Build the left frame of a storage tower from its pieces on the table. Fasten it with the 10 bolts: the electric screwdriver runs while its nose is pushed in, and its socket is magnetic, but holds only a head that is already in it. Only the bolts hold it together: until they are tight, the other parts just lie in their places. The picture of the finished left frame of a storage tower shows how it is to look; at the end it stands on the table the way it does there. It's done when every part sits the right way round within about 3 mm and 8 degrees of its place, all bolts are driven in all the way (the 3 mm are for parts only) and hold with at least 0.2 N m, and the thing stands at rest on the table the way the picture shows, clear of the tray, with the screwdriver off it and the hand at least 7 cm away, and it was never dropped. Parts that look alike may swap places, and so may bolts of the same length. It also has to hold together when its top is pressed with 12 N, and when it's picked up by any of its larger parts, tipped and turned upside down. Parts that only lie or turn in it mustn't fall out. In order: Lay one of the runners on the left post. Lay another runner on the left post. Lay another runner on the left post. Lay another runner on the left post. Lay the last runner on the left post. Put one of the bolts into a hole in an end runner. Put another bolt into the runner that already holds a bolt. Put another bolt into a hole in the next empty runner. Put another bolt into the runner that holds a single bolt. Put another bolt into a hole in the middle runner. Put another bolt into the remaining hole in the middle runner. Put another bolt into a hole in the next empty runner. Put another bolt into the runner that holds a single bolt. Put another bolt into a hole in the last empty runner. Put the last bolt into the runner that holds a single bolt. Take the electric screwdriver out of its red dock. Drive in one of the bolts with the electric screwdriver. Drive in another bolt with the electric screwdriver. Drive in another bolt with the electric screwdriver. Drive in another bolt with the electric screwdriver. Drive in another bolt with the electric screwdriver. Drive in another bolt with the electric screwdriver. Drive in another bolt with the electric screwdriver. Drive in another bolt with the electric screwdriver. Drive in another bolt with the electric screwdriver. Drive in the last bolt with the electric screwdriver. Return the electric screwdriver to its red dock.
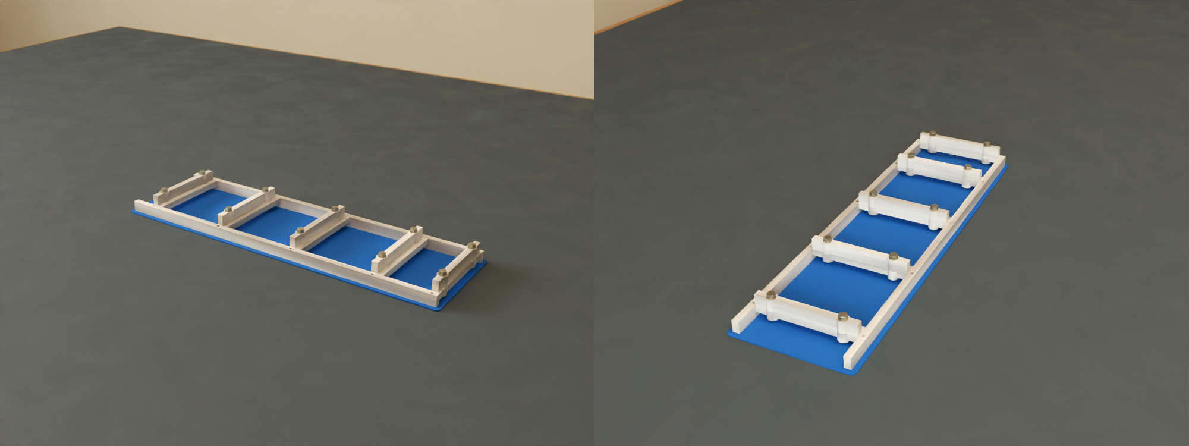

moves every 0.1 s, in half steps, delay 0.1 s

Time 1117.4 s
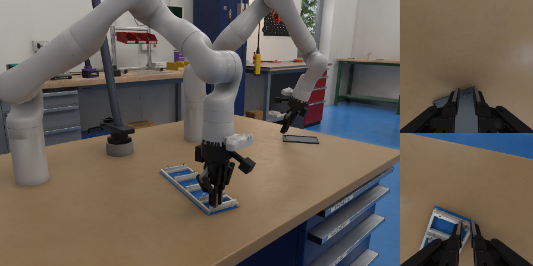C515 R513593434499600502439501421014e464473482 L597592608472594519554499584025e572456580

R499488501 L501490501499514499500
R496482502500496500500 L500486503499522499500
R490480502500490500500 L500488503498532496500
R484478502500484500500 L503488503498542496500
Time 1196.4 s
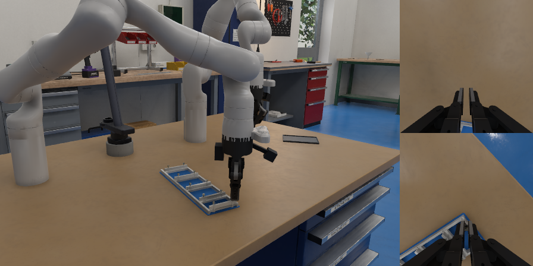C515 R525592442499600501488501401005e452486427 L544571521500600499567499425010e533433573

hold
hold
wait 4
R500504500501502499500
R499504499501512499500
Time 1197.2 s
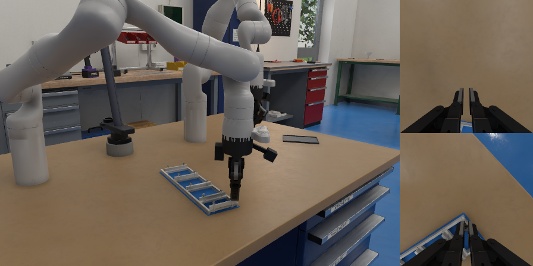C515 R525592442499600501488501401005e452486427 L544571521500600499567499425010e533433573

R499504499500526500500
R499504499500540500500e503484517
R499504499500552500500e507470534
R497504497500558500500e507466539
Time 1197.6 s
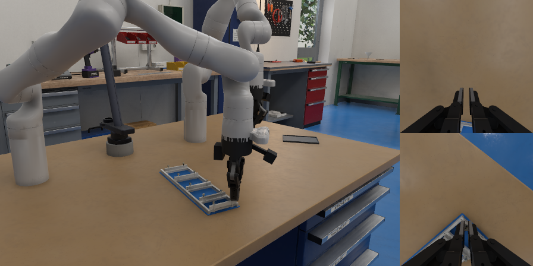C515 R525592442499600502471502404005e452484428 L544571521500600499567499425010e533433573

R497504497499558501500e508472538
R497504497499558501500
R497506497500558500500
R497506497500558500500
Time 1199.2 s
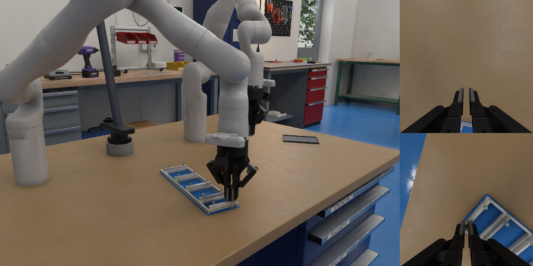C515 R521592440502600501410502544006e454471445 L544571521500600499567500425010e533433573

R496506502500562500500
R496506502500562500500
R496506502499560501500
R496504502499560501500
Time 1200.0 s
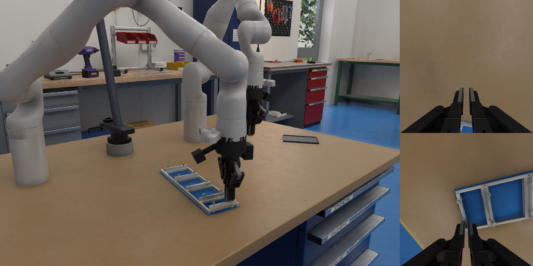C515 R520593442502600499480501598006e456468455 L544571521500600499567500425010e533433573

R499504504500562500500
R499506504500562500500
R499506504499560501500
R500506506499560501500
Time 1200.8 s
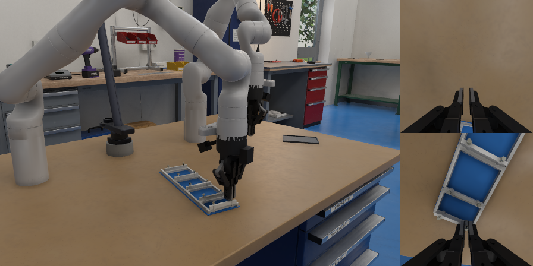C515 R521593444500600498565501576006e459469464 L544571521500600499567500425010e533433573

R502504504500560500500
R502504504500562500500
R502506504500562500500
R503506503499560501500
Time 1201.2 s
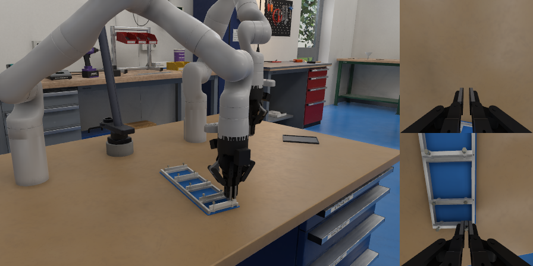C515 R522593445500600499592501540006e460470469 L544571521500600499567500425010e533433573

R503506503501560501500e512514525
R503506500501560501500
R503506500500562500500
R503506500499562501500
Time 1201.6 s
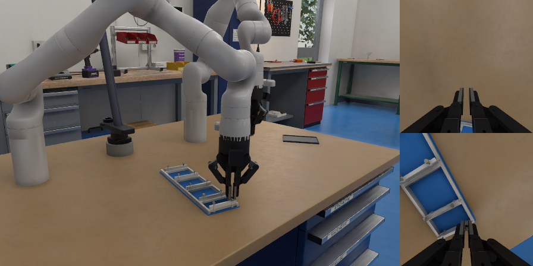C515 R523593445499600500600501496006e463472474 L544571521500600499567500425010e533433573

R503506500500560500500
R503506500500560500500
R504506498500560500500
R504504498499560501500
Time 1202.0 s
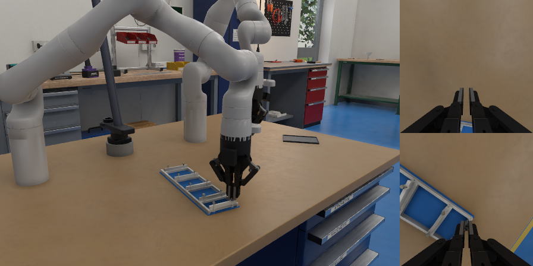C515 R524593445498600500588502452006e464474477 L544571521500600499567500425010e533433573

R503504497500562500500
R503504497499562499500
R503504497500560500500
R503504497500558500500
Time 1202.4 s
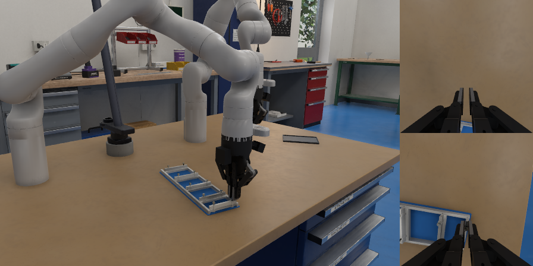C515 R525593444498600501558502418006e466476480 L544571521500600499567500425010e533433573

R503504497500558500500
R503504497500558500500
R500504497500558500500
R500504497499558499500e508516524
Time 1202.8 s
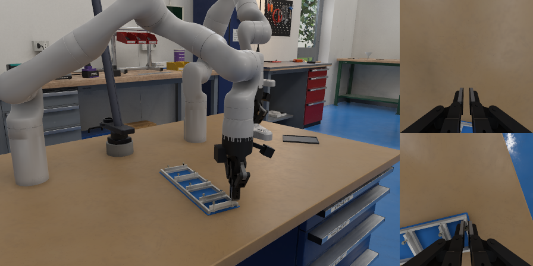C515 R525593443498600502518502402006e467478483 L544571521500600499567500425010e533433573

R500504497500558500500e512524534
R500504497500558500500e517536541
R497504497500558500500e518544548
R497502497497558500500e519550550
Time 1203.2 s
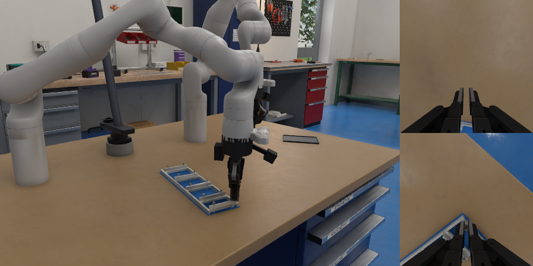C515 R525593442499600503475502403006e469482489 L544571521500600499567500425010e533433573

R499502499499548501500e515546539
R499502499499536501500
R499502499500520500500
R500502500500508500500
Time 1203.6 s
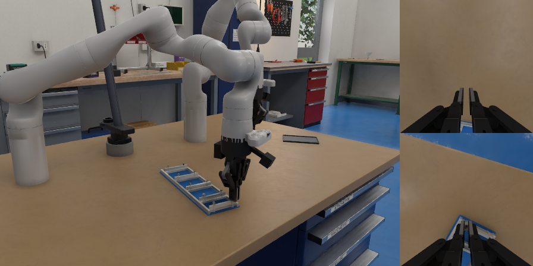C515 R525593441500600502445501416006e472490496 L544571521500600499567500425010e533433573

R500502500
hold
hold
hold
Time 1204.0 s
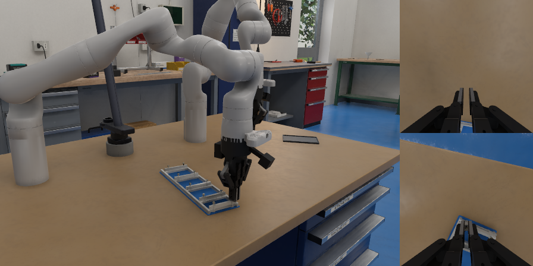C515 R525593441500600502440501420005e472491497 L544571521500600499567500425010e533433573

hold
hold
hold
hold
hold
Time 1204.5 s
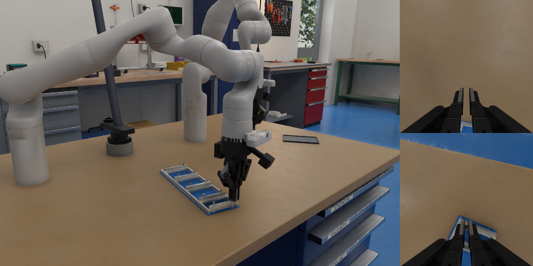C515 R525593441500600502440501420005e472491497 L544571521500600499567499425010e533433573

hold
hold
hold
hold
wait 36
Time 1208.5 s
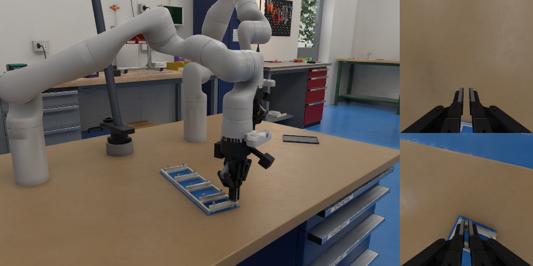C515 R525593441500600502440501420006e472491497 L544571521500600499567499425010e533433573

hold
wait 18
R500502500500500500514
R500502500500500500508
hold
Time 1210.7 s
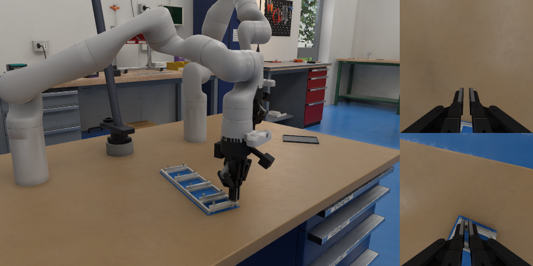C515 R525593441500600502440501420007e472491497 L544571521500600499567500425010e533433573

hold
hold
hold
R500496500
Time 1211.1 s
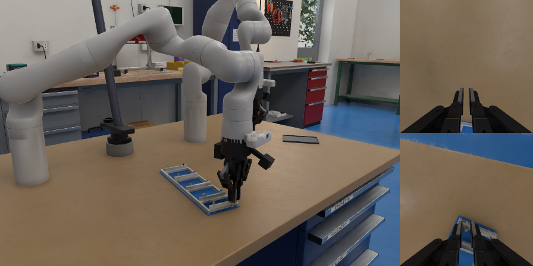C515 R525593441500600502440501420014e472491496 L544571521500600499567500425010e533433573

R500494500
R499488499500500500540
R496482499500498500540
R490476499500498500540
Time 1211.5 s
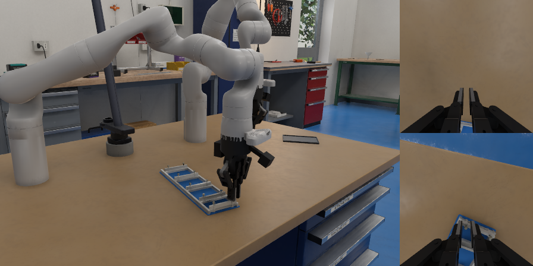C515 R525591441500600502440501420024e472490496 L544571521500600499567500425010e533433573

R477470501500496500500
R462464500500494500500e482466519
R449458499500492500500
R435456499500492500500
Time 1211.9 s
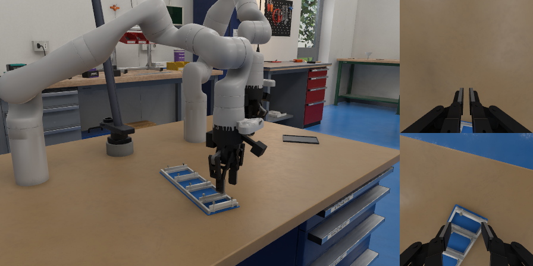C515 R518584441500600502443502418055e469484499 L544571521500600499567500425010e533433573

R421454502500488500500
R411456504500486500500
R408458501499486501500
R407458500500486503500
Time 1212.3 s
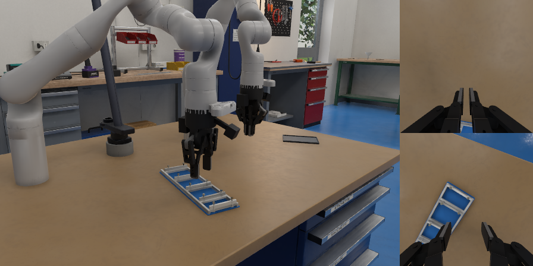C515 R501575441501600502451502413055e460471503 L544571521499600499567500425010e533433573

R407454503500486503500
R408454501499486501500
R408454504499486501500e438442513
R407454500500486503500
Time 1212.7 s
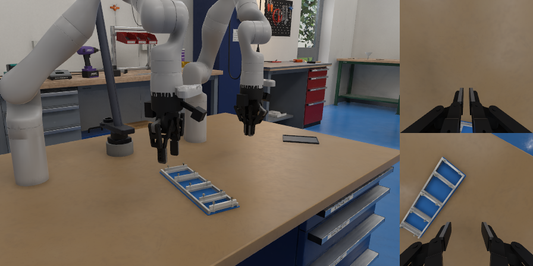C515 R482565442501600502461502408055e448456506 L544571521499600499567500425010e533433573

R405456501500486503500
R402462496499486501500
R402468493499486501500
R402472487500486503500
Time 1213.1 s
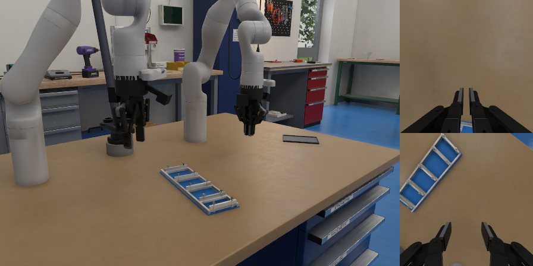C515 R461557442500600502471502404055e432444506 L544571521499600499567500425010e533433573

R402478485500484503500
R400482480499484501500
R399484476499484501500
R402484473499486501500
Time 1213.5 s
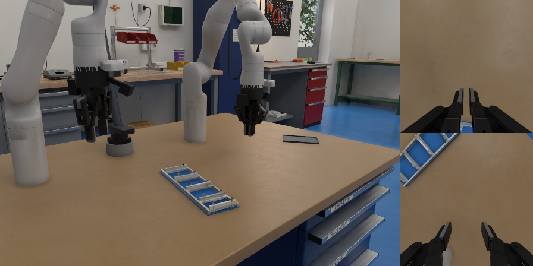C515 R440552439500600502482502402055e414433502 L544571521499600499567500425010e533433573

R406486477499486501500
R412488480499486501500
R422490481497488503500
R429488485499490504500
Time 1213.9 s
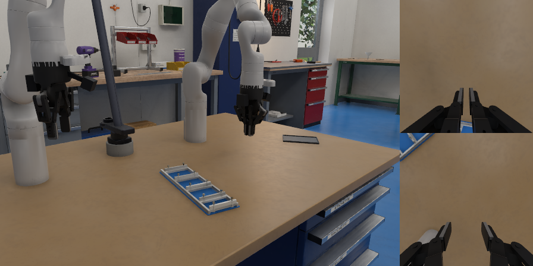C515 R420550434501600502493502400055e395427495 L544571521499600499567500425010e533433573

R432486485500490503500
R425488484499488501500
R416492481499488501500
R410490479499486501500
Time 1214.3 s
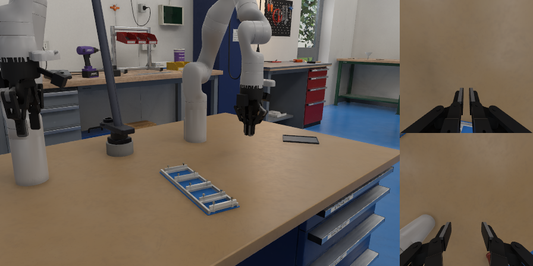C515 R405548431500600501502501400055e393427498 L544571521499600499567500425010e533433572

R407488476499486501500e488496483
R404488473500486503500
R404490470500484503500
R400490466499484501500
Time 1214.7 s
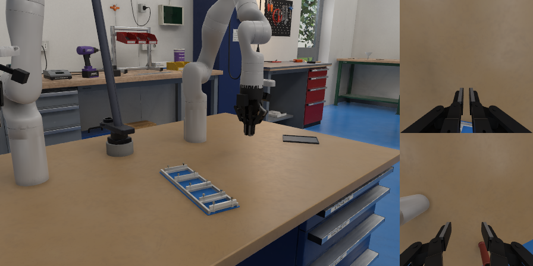C515 R385545426500600501513501401055e392426495 L544571521499600499567499425010e533433573

R398492465499486501500
R400490458500486503500
R402488455501484501500
R404486453499484501500
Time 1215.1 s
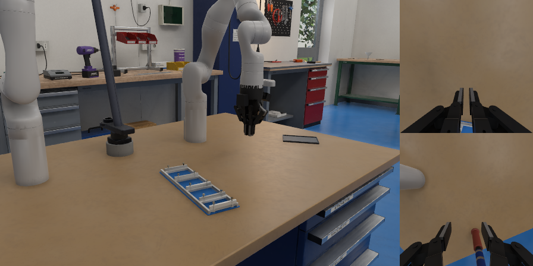C515 R363543419500600501524501403055e384425485 L544571521500600499567499425010e533433573

R408488455499486501500
R409490453499486501500
R409492453499484501500
R412494456499484501500e432512458
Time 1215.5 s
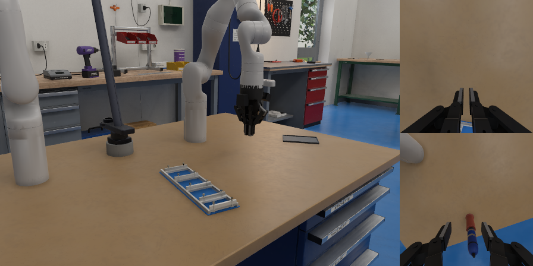C515 R343541409500600500535500406055e369425475 L544571521500600499567499425010e533433573

R420498460501486501500
R432504467501490501500
R447510472499492501500
R461514480499494501500
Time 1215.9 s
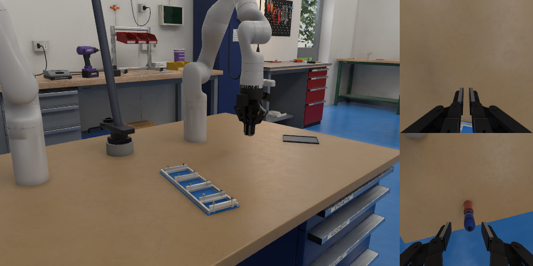C515 R327541401500600501544501410055e355428467 L544571521500600499567499425010e533433573

R471514487499496501500e481508482
R484512491
R496512496
R500508500
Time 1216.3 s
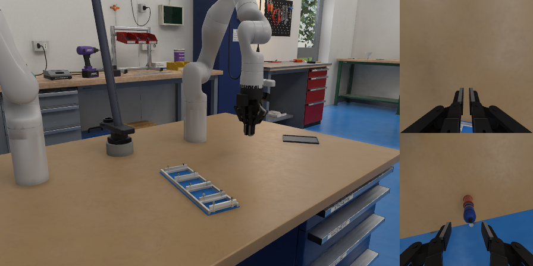C515 R322544399499600500546500411055e349430464 L544571521500600499567500425010e533433573

hold
R500500500
hold
R500500500500498500500
hold
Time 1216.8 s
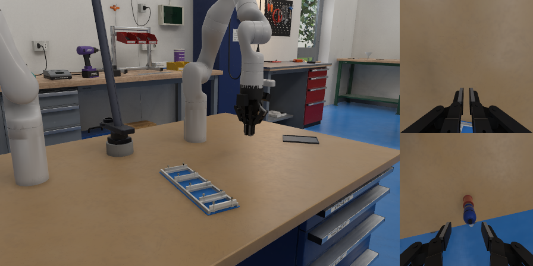C515 R322545399499600500546500411055e349430464 L544571521500600499567500425010e533433573

R500500500
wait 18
R500504500
R500510497
R501520496
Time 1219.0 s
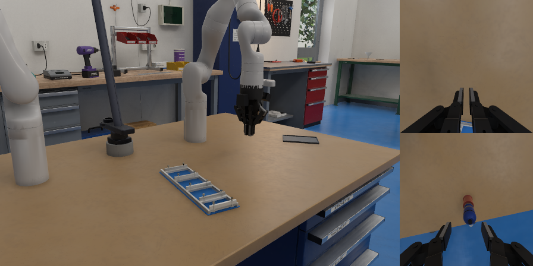C515 R322545399499600500547500412055e349430464 L544571521500600499567500425010e533433573

R505532494
R507542496
R505546494
R503546494
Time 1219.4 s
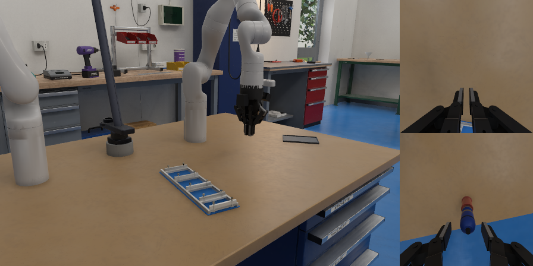C515 R323552398499600500547500412055e346432461 L544571521500600499567500425010e533433573

R503546500
R501540501e492508482
R500532500
R500520497
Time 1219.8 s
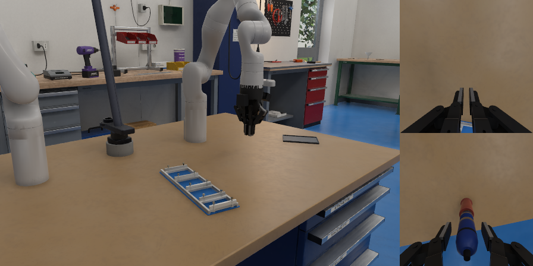C515 R323562397499600500547500412055e342434457 L544571521500600499567500425010e533433573

R499510499
hold
hold
R501500501500500500460
R500500500500500500460
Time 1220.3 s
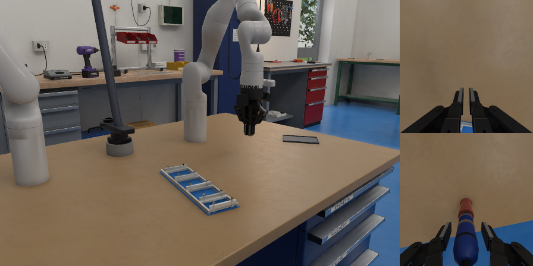C515 R323564397499600500547500412055e341435456 L544571521500600499567499425010e533433573

R500500500500500500460
R500500500500500500468
hold
hold
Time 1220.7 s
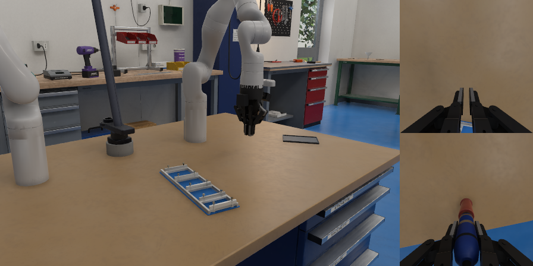C515 R323564397499600500547500412030e341435456 L544571521500600499567500425010e533433573

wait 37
L500500500500500500497
R499496499 L499500499500496500500
R499490499 L497500494499492501500
R499476499 L497502489497486503500
R500464500 L494502483497478503500
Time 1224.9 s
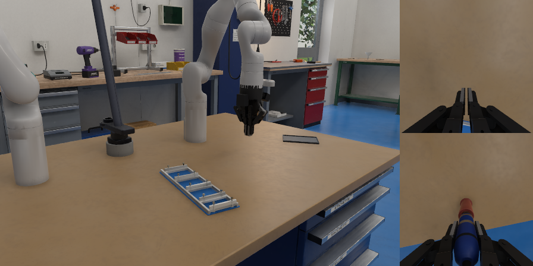C515 R323563397499600500547500412030e341435456 L543571520499600498570499428004e533433572

R500452500 L491504478496468504500
R500442500 L489504471493462507500
R500432497 L488504466493456510500
R500426497e529486519 L483504462493450510500
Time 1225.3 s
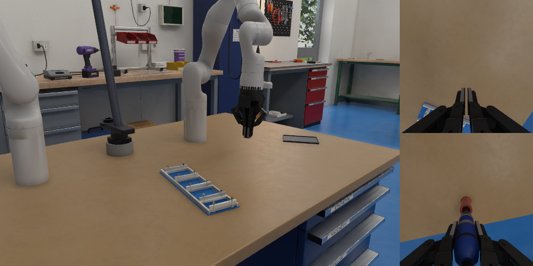C515 R323552397499600500547500412030e345432460 L542572515496600494585501447004e533434570

R504426501 L482506464495446511500
R514432505 L483506462496446513500
R526446513 L482504461495446514500
R537456519 L483504459496446516500
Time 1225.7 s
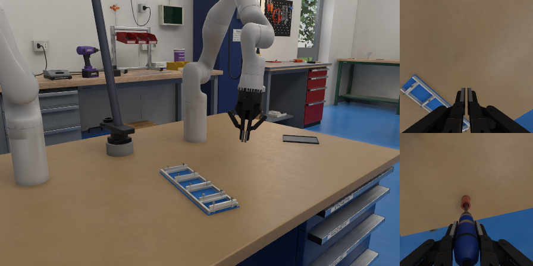C515 R325537398499600500547500412030e351429465 L538573507490599488598508484004e534435567

R552468527 L483506459498448517500
R562478533 L483508459499448516500
R578490540 L482506461498448517500
R586496545 L482504458499448518500
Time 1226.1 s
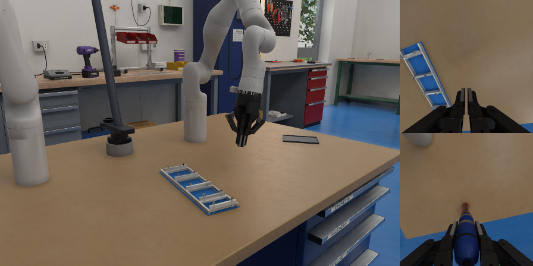C515 R337531404499600500547500412030e362426472 L534575498484597482595520523004e535437562

R592502548 L485504458501448520500
R592502548 L483504457501450520500
R592502545e576502547 L485506461502450521500
R592500542 L483506462504450523500
